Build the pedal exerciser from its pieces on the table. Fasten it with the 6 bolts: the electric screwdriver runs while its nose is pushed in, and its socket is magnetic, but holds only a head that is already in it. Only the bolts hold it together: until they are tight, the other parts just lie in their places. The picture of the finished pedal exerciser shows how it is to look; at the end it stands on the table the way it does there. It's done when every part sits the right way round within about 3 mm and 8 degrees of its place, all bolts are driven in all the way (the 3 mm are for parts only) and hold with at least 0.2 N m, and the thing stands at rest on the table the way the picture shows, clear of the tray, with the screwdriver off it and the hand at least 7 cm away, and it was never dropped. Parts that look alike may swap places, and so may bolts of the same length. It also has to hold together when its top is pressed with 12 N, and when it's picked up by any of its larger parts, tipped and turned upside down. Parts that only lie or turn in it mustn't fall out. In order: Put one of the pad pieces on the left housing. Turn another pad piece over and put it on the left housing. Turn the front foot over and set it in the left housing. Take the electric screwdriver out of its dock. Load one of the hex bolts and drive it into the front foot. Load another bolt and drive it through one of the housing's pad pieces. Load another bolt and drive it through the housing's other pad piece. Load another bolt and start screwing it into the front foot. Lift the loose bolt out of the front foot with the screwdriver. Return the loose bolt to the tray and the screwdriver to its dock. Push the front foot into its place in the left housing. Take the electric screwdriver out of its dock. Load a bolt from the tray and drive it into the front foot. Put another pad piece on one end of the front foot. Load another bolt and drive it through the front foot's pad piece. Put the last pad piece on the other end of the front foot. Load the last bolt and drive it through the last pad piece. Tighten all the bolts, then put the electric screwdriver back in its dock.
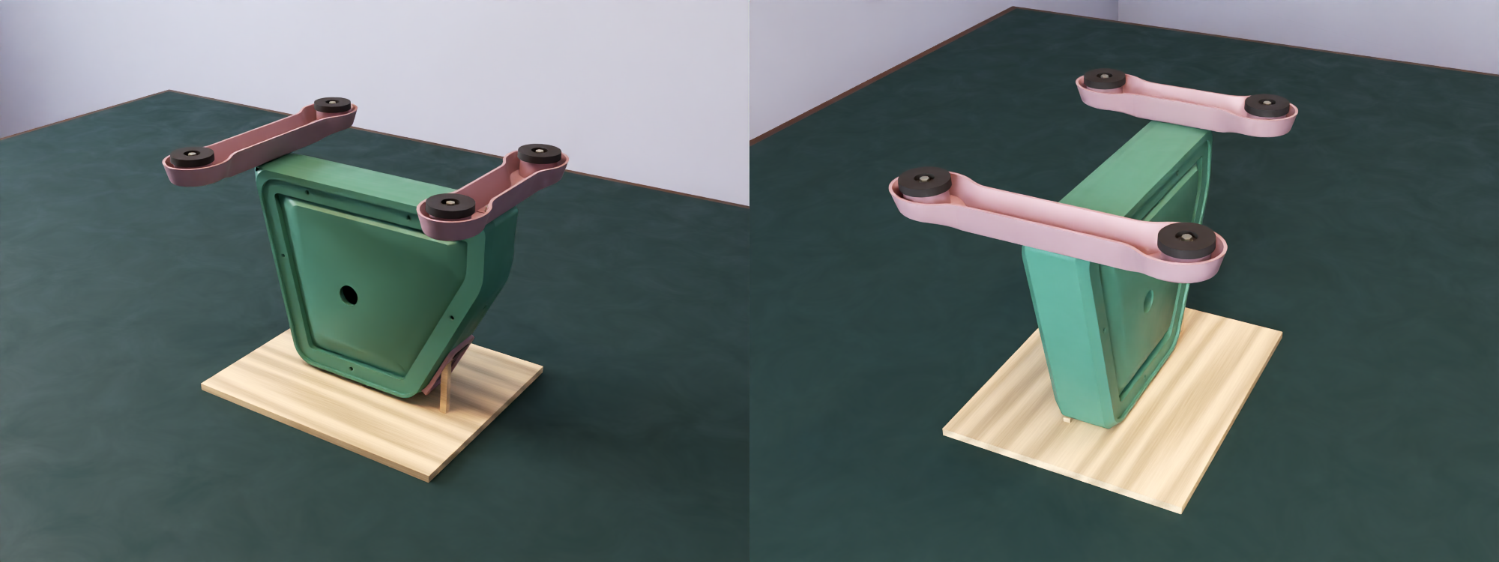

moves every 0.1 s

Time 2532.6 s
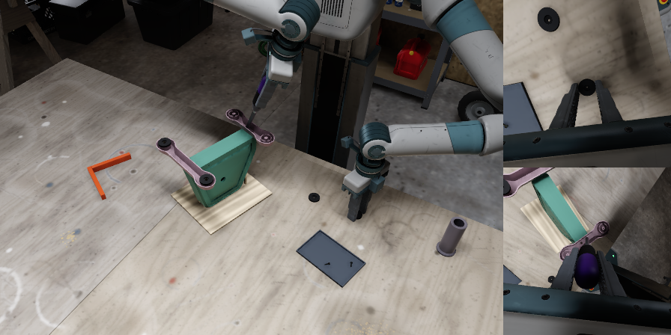C544 R507665484474592529504471596033e453588509 L574742457500600501575500566031e657658457

hold
hold
hold
hold
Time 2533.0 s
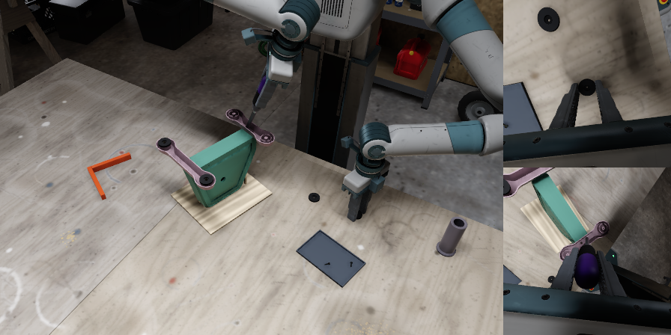C544 R507665484474592529504471596033e453588509 L574742457500600501575500566031e657658457

hold
hold
hold
hold
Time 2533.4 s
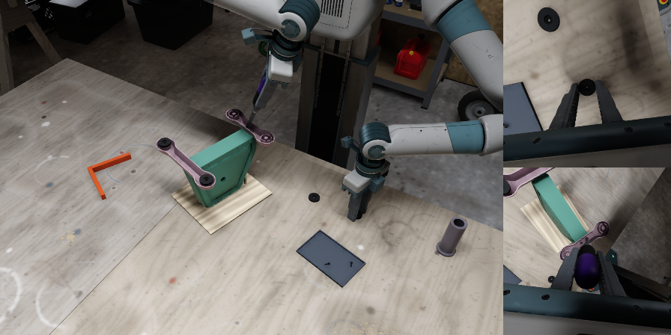C544 R507665484475592529505471596033e453588509 L574742457500600501575500566031e657658457

hold
hold
hold
hold
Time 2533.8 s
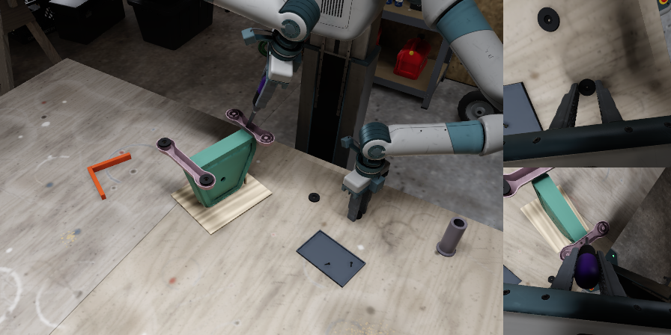C544 R507665484474592529505471596033e453588509 L574742457500600501575500566031e657658457

hold
hold
hold
hold
hold
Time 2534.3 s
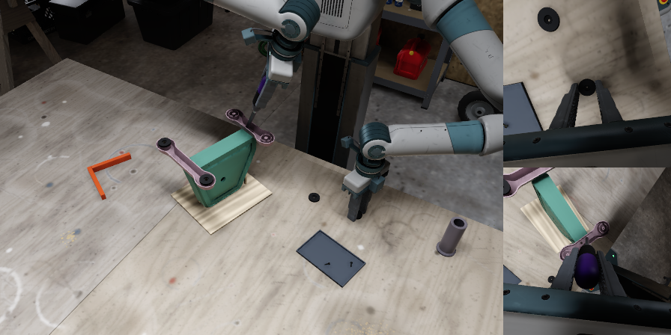C544 R507665484474592529504471596033e453588509 L574742457500600501575500566031e657658457

hold
hold
L500498501
R499499502 L500497501
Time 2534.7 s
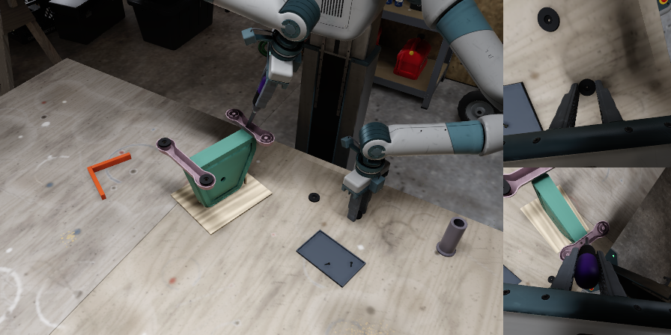C544 R507665484474592529505471596033e453588509 L574742457500600501575500566031e657658457

R499498502e503496499 L500494501
R500495501e505491500 L500490501
R501491501e507485500 L498485501
R503486500e510481500 L494478503
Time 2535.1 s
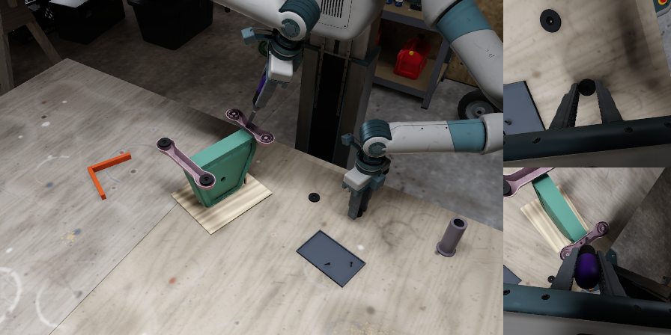C544 R507664484475592529504471596033e453586509 L574739456500600501575500566031e658657457

R504482499e510479501 L489472505
R503481499 L481467509
R499479499499500499500 L472463510
R493478500498500498500 L462459513
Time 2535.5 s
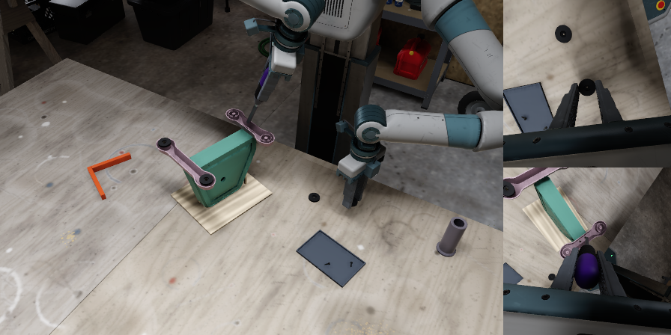C544 R508658483474592529504471596033e456580510 L568729459500600500575500566031e654656454

R485476500497500497500 L455456515
R477475502495500496500 L451454518
R471473503494500494500 L450453519e439498477
R465473503492500493500 L450452519e436485473
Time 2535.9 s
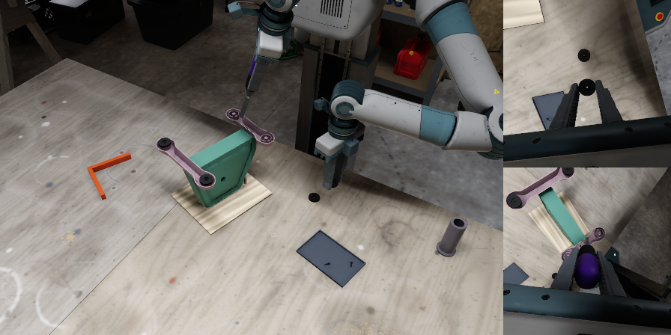C544 R503652483478594525503475597033e448576515 L555717462500600500575500566031e638658448

R461472503492500493500 L449451518e434470470
R459472503491500493500 L448452517e433456469
R458471504491500493500 L448453516e434454473
R458469503491500493500 L448454516e435451478
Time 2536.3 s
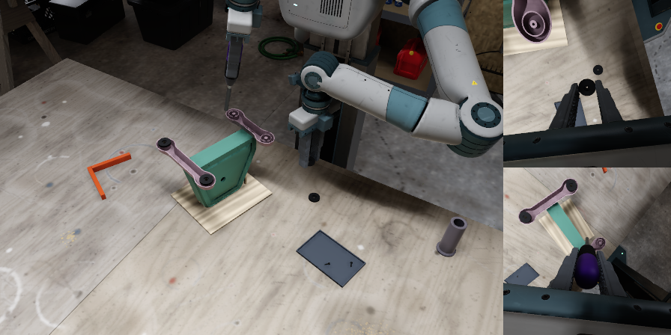C544 R490643483486598516501484599033e435573527 L539702467500600500575500566031e617647438

R458469504491500493500 L450456516e437456484
R459469504492500493500 L453458517e441455489
R460472505492500493500 L458462517e448456493
R466475504493500494500 L465468515
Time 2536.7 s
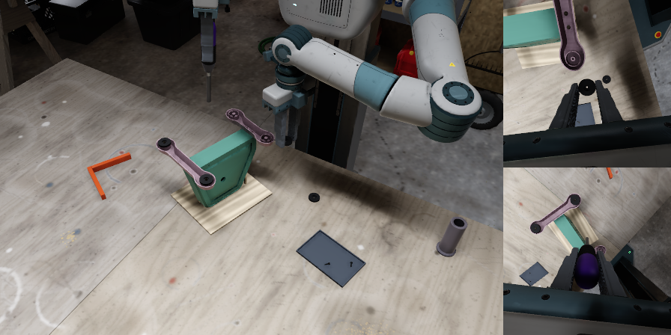C544 R477634484494600507500493600033e423572541 L524689472501600500575499566031e598633434

R472479503494500495500 L474476512
R481484502495500496500 L484486508
R489489501 L492494504
R495493501
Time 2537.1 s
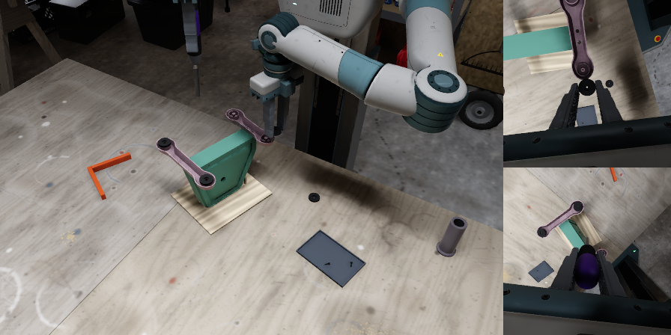C544 R469629485499600501500499600033e417572550 L517683475501600500575499566031e589627434

R499496501 L499499501
hold
hold
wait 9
R501498501499500500500
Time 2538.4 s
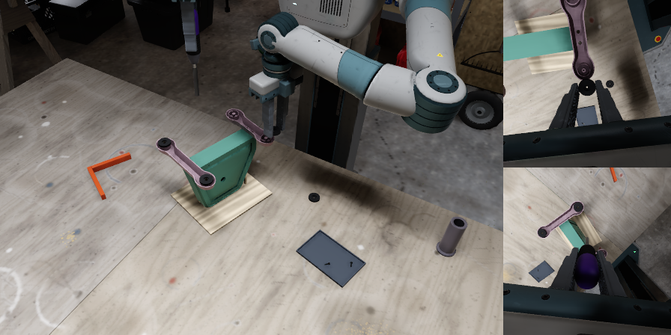C544 R469629485499600500500500600033e416572550 L516683475500600500575499566031e589627434

hold
hold
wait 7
L500500501
L499501502
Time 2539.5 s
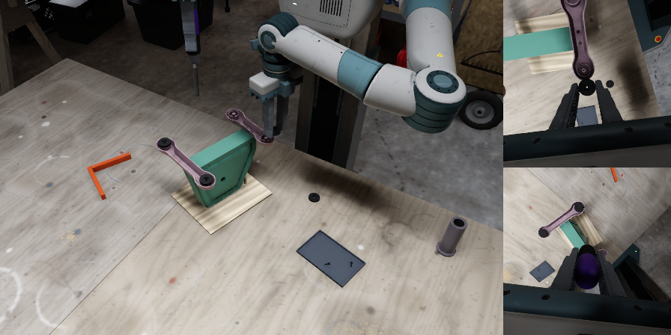C544 R469629485499600500500500600033e416572551 L516683475500600500575499566031e589627434

L496504504
L492508509
L489512512
L489514512
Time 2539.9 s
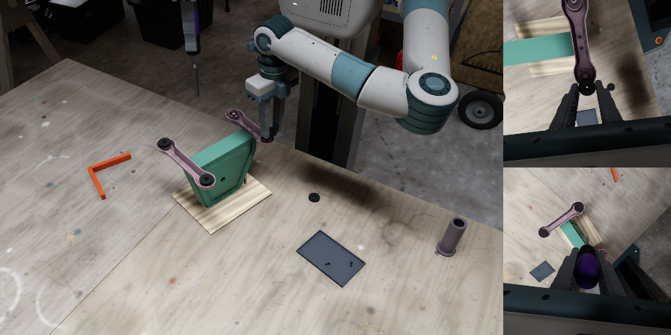C544 R469629485499600500500500600033e416572551 L514686477501600500575499566031e586629434

L491514510
L494511506
L497507504
hold
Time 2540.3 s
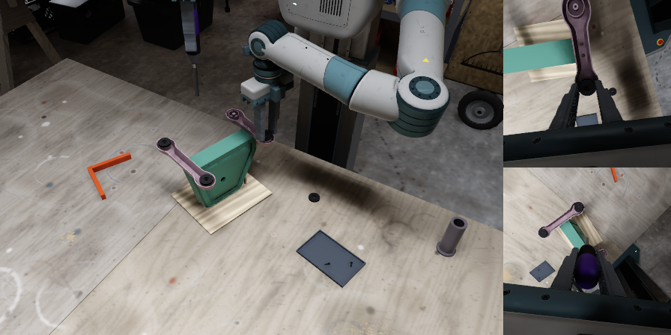C544 R469629485500600500500500600033e416572551 L512689479501600500575499566031e583631436

L500501501
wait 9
L501499502
hold
hold
